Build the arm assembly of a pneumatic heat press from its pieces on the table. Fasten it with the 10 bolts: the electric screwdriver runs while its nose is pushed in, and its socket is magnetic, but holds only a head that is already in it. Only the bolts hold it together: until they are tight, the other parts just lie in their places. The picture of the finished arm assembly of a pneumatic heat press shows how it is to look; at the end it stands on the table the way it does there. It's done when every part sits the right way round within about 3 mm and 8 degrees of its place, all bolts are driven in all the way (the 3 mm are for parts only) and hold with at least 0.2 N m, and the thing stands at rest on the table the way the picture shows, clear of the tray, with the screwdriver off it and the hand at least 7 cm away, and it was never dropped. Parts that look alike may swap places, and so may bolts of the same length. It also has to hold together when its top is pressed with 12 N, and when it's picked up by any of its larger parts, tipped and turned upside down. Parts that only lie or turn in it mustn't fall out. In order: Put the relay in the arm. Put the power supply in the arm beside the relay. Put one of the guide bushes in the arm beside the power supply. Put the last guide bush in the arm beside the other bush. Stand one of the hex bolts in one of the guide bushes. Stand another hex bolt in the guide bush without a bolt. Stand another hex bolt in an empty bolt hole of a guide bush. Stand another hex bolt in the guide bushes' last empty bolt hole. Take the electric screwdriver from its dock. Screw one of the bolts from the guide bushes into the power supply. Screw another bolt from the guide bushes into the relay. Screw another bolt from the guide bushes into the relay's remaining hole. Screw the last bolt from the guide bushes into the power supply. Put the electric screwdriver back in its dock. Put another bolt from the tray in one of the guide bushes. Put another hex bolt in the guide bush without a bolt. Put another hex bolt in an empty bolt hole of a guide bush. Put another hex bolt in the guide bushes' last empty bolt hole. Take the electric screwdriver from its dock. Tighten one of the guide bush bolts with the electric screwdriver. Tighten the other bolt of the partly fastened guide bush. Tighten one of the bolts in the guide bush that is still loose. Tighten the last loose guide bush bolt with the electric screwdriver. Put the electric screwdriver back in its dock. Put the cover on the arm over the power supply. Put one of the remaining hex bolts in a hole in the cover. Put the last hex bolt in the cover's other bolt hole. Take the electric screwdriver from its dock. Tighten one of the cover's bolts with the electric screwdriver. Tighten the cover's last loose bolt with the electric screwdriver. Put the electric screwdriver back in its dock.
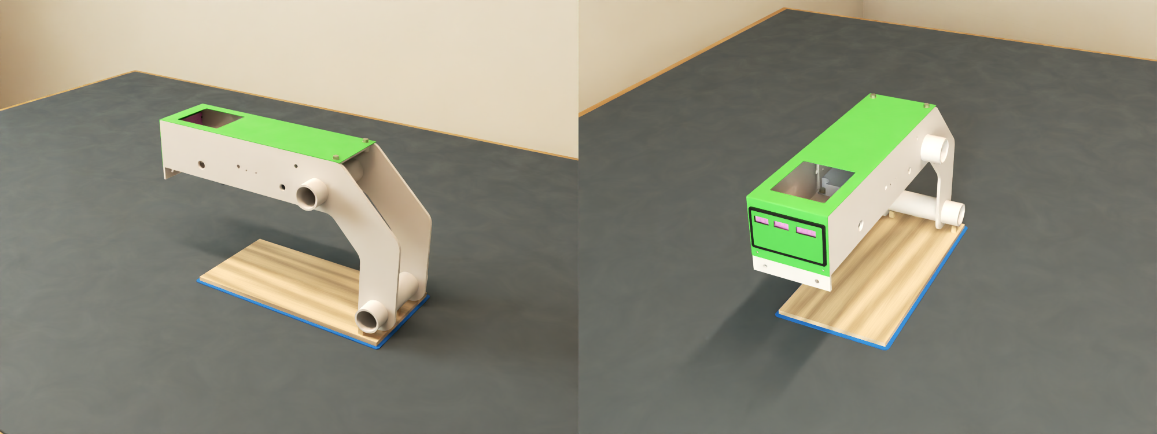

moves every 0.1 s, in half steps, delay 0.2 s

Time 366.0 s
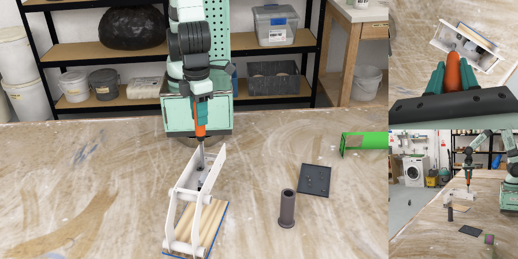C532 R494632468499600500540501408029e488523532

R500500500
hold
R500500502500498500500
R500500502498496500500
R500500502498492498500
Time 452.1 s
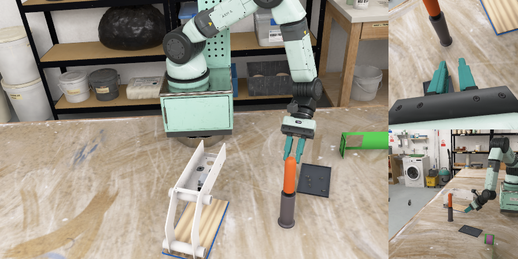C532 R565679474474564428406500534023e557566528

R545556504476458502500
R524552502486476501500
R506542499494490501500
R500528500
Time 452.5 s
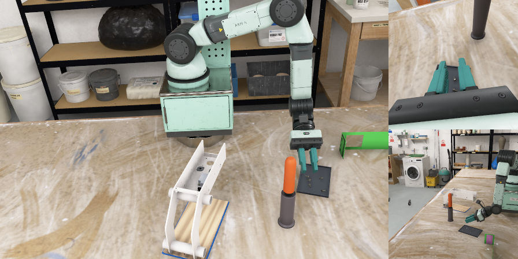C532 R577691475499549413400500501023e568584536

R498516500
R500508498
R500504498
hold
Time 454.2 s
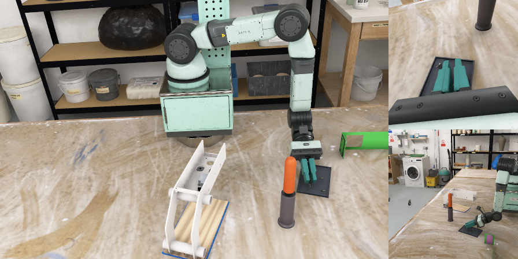C532 R577699474497547412400500503010e569591535

R500508500
R500506500
R500506500
R500504500
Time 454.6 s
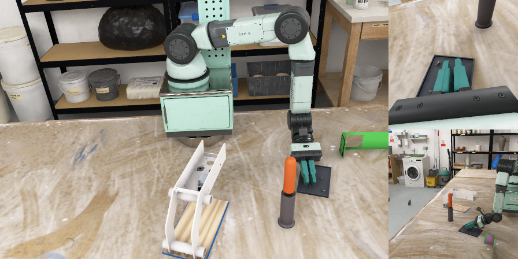C532 R577701474498547412400500503010e570592535

R500500500
hold
hold
hold
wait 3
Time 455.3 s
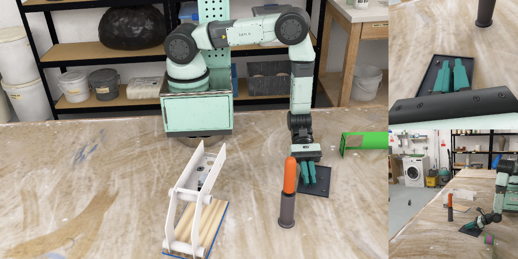C532 R577701474498547412400500503010e570592535

R500500500500500500490
hold
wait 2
R500496500
R500486500
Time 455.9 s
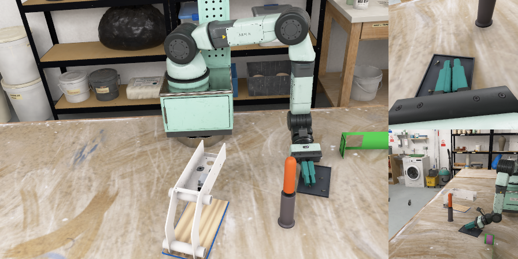C532 R577701474498547412400500503006e570592535

R500480500
R500478500
R500480500
hold
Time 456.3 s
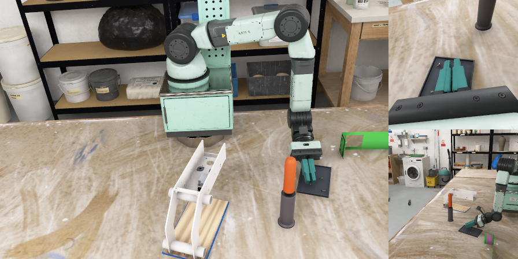C532 R577697474498547412400500502006e569589535

hold
hold
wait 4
R496496500500508500500
R486488499504526498500
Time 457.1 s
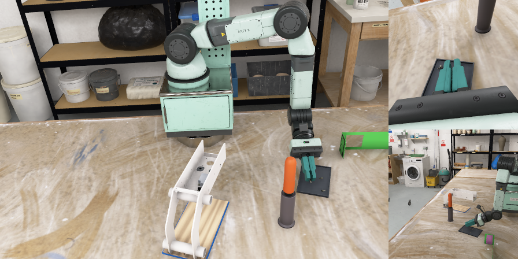C532 R577696474498547412400500503006e569588535

R478480500510544497500
R472476500514558497500
R466474503516562495500
R462474503515562493500
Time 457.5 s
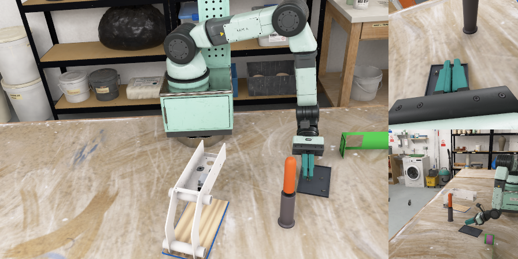C532 R573692474474552419405501531006e566583531

R460472501513564491500
R458472504511566491500
R458474504509564491500
R456472504509564489500
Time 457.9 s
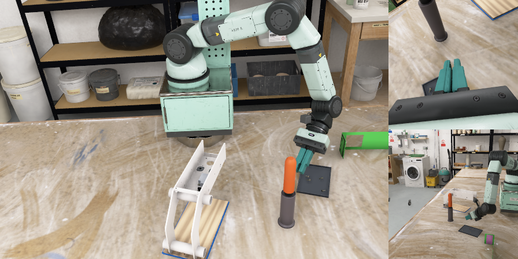C532 R564686475445562444429501571006e559579520

R458474506507564487500
R458474504505564486500
R458474502505564486500
R460474501503564486500
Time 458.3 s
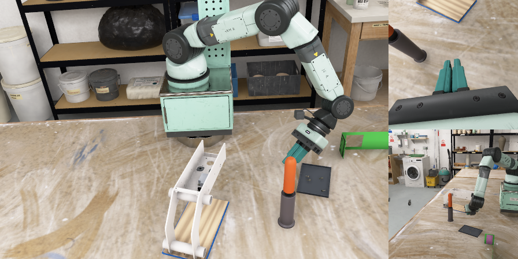C532 R555681476432570478470502595006e550574510

R460474501501564486500
R462476501499562486500
R462476501497562484500
R462476501495564484500
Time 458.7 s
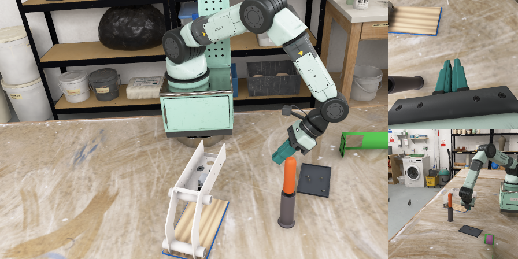C532 R547675476438578509517502599006e539569502

R464476499495564486500
R464478497493564489500
R464478497491564489500
R463478495491564489500
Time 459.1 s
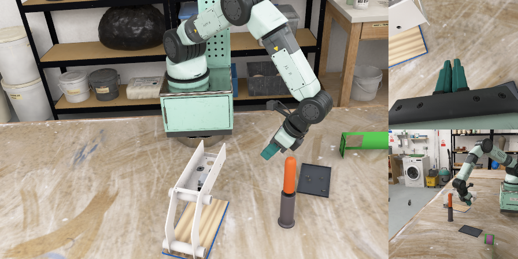C532 R539670476456584531560502580006e526561498

R465478493489564489500
R465478493487562491500
R465480493488562495500
R463478491486564495500
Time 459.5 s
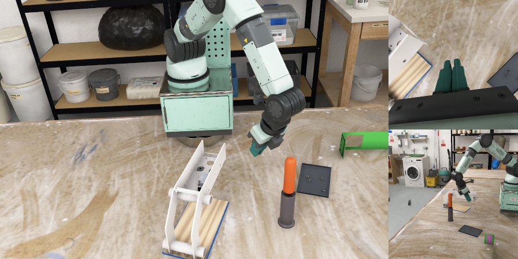C532 R532666475480590539590501543006e513552498

R465478491486562497500
R463480489486562499500
R463482487486562501500
R461480487484564501500
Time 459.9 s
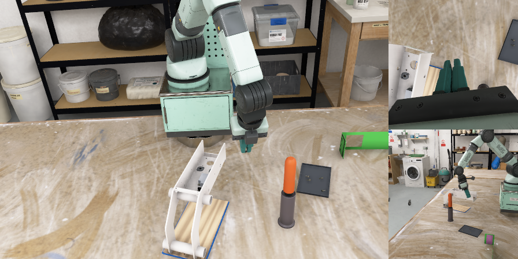C532 R524661473499594534600502498006e504544502

R463480487484564503500
R461482487486564505500
R461484487489562507500
R459484488487562509500
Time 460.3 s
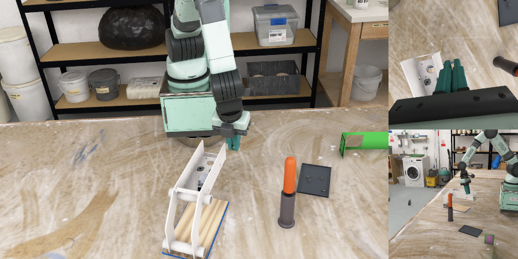C532 R516657470510597521587501451006e499537509

R461486489489562511500
R461488489491562513500
R461490489491562513500
R463490489493562513500
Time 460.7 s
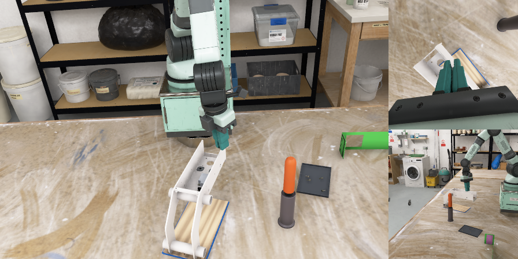C532 R507654468509599508556501417006e498533515

R463492491495564514500
R465498493497562516500
R469502495497562516500
R472508496499564516500
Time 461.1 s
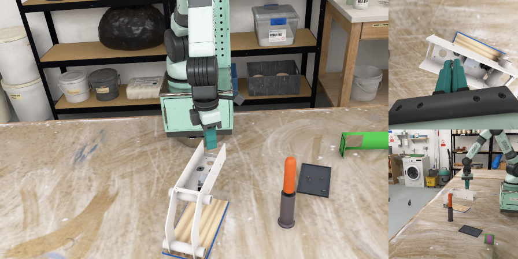C532 R499653466501600501512501401006e502532518

R476518498499558514500
R482542500501544510500
R486558501501528508500
R490558501500512504500
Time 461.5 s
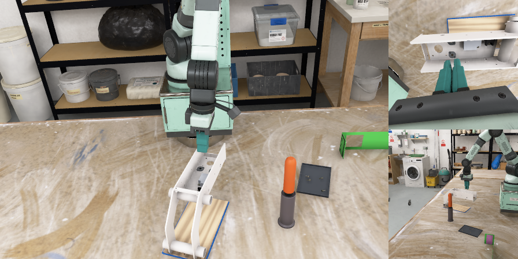C532 R494657466492600503471500404006e510536515

R494550501
R496534500
R498518502
R498510502
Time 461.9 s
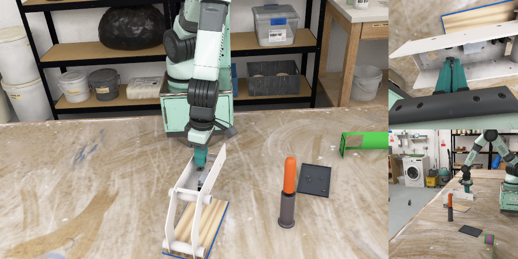C532 R492668466490599504466500406006e512542507

R500506500
hold
hold
hold
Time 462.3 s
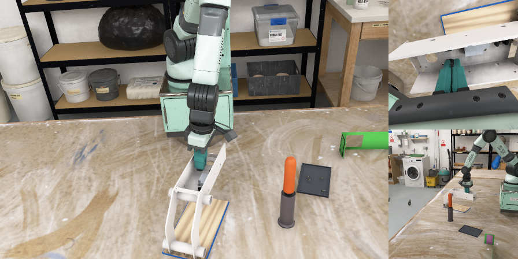C532 R492669466490599504466500406006e511543506

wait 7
R500502500
R500506500
R500508498
R502506498
R502504500
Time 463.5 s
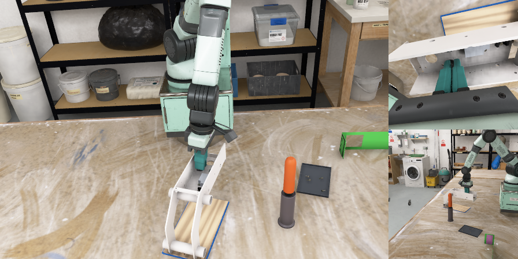C532 R492670466490599504466500406006e511543506

hold
R500504500
R498504500
R500504500
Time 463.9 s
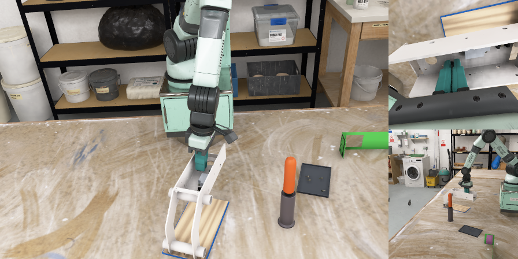C532 R492671466490599504466500406006e512544505

R500504500
R500504500
R500504500
R500504500
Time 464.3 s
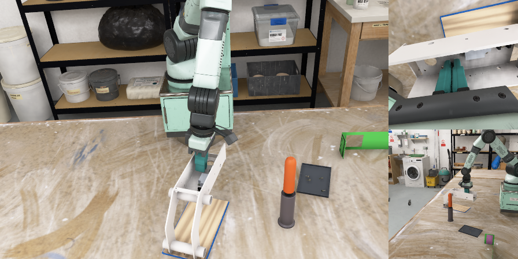C532 R492672466490599504466500406006e512544505

R500504500
hold
R500500500
hold
hold
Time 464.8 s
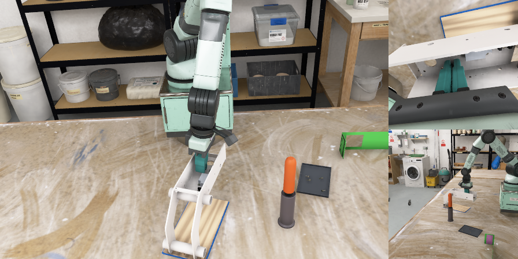C532 R492673466490599504466500406006e512545504

hold
hold
hold
R500500500500500500514
R500500500500500500506
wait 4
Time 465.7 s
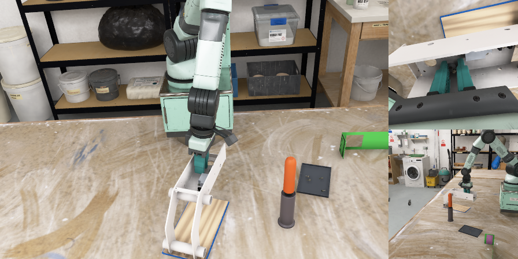C532 R492673466490599504466500406012e512545504

hold
R500490500
R500480500500500500510
R500472500
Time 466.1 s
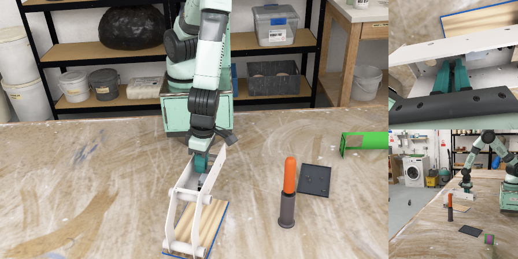C532 R492672466490599504466500406012e512544505

R500470500
R500478500
hold
hold
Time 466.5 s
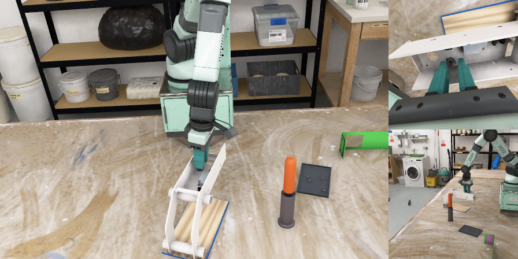C532 R492666466490599503466500406022e511541509

hold
hold
hold
hold
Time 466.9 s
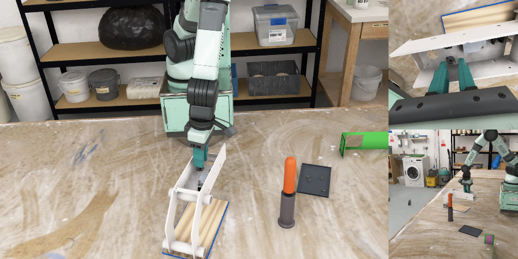C532 R492666466490599504466500406022e511541509

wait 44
R500498500
R500478500
R504456502
R528444504500502498500
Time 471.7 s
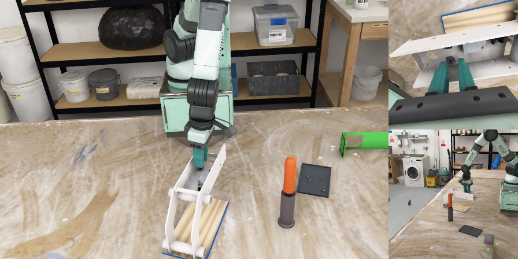C532 R492666466490599504466500406022e511540510

R555450509500504496500
R579476513
R596506518500502496500
R602524519498504496500
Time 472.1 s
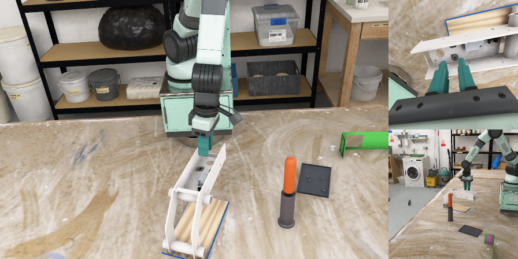C532 R500655467492600503464500407022e514535519

R600530517498504496500
R604534519
R600534519500502496500
R598538520498504496500
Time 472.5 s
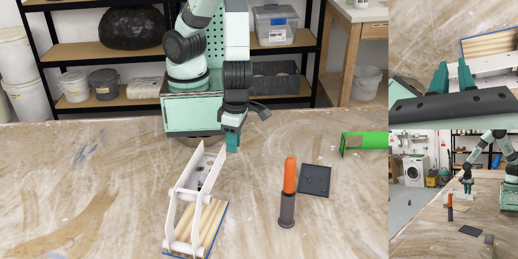C532 R522660471494600502462500407022e525539521

R594540520498504496504
R598542518
R596544516500502496500
R594548516500502496497
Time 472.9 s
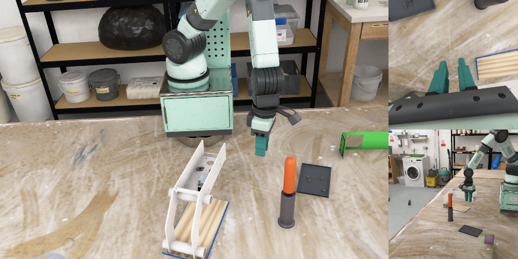C532 R543668475496600501460500408026e536546523

R594550516498502496500
R596554518498504496500
R590554514498504496500
R579562513498502496500
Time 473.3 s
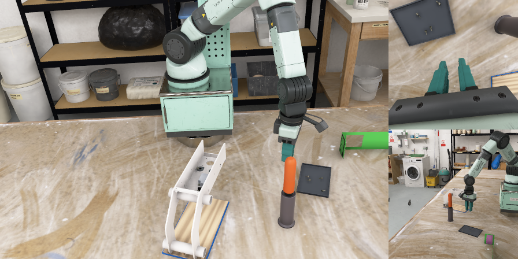C532 R564679478498600501459500409023e548557524

R569568512498502496500
R545564506500502496500
R520552502
R504536500
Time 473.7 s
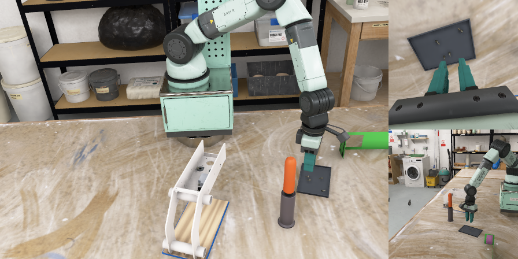C532 R580692481500600500457500410023e557570524

R500522500
R500512498
R500506498
hold
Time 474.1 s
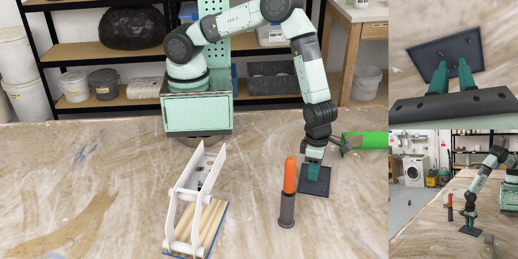C532 R581699481501600500457500410023e558574522

hold
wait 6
R500502500500500500487
R500506498
R500510498
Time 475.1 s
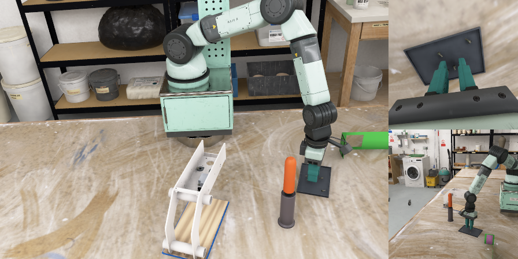C532 R581700481502600500457500410023e558574522

R500512498
R500512500
R500510500
R502506498
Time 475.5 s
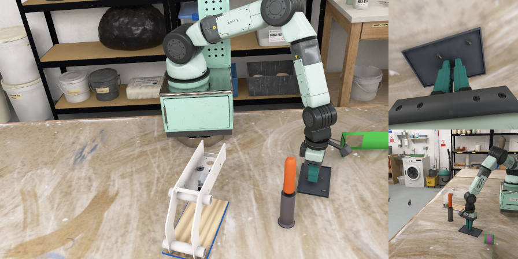C532 R581702481501600500457501410010e559576521

R502506498
R500506500
R500506500
R500504500
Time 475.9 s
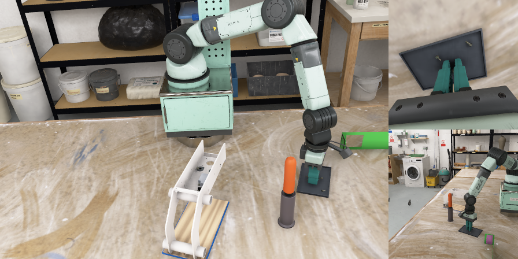C532 R581704481501600500457501410010e559577521

R498504500
R500500500
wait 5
R500500500500500500490
hold
hold
hold
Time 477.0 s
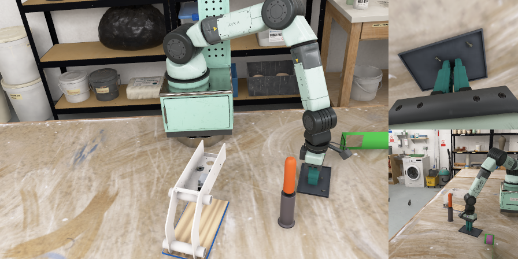C532 R581704481502600500457500410009e559577521

R500498500
R500488500
R500478500
R500476500
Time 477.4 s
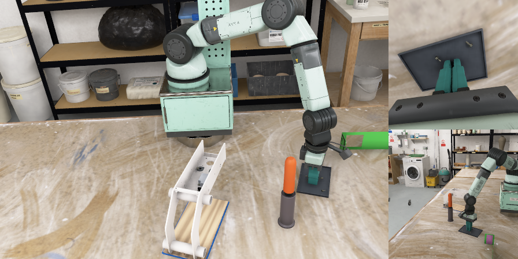C532 R581704481501600500457501410006e559577521

R500480500
R500490500
hold
R500500500
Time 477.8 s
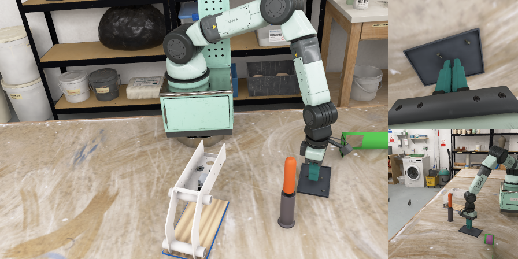C532 R581699481502600500457500410006e558574522

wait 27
R498498498500492500500
R495496494500470500500
R491494489500452500500
R489492487500442500500
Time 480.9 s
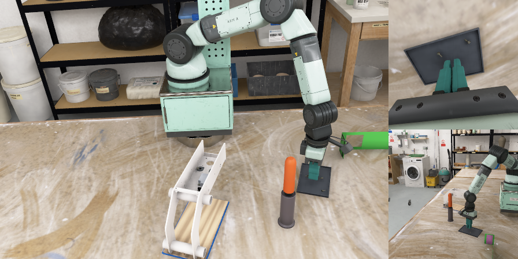C532 R581699480502600500461500408006e557573521

R487494487500438500500
R487494487500436500500
R489500489500444500500
R495516492500464500500
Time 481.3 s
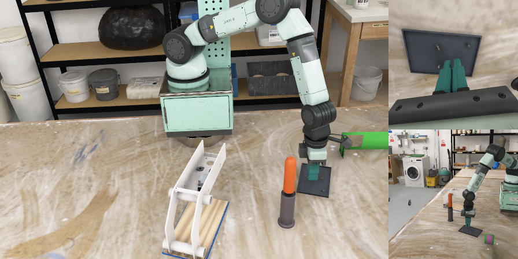C532 R578698478501600500504500400006e552571515

R498528496500482500500
R498526498
R500516498
R500508500
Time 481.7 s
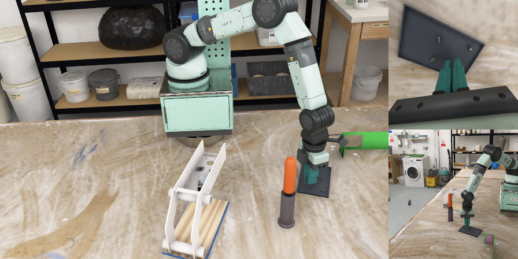C532 R577701476501600501527500404006e551574512

R500506500
hold
hold
hold
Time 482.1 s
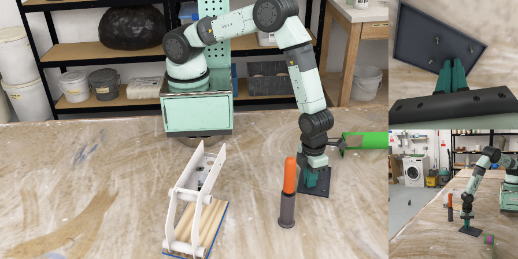C532 R577703476501600501527500404006e552575511

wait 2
R500502500
R500506500
R500506500
R500506500
R500504500
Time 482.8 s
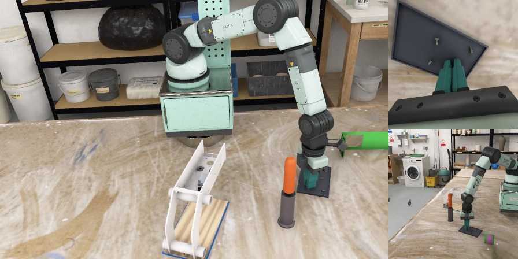C532 R577704476501600501527500404006e552576511

R500500500
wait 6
R500500500500500500515
R500500500500500500510
hold
hold
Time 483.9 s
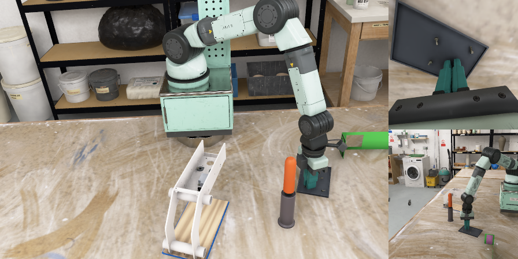C532 R577704476501600501527500404018e552576511

hold
hold
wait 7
R500498500500498500508
R500488502502490498500
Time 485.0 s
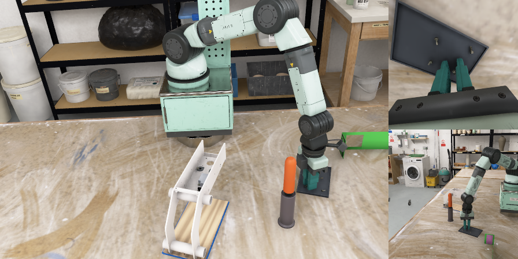C532 R577704476501600501527500404016e552576511

R500476502503482494500
R502478502505466490500
R506490503509450485500
R505496506511442483500
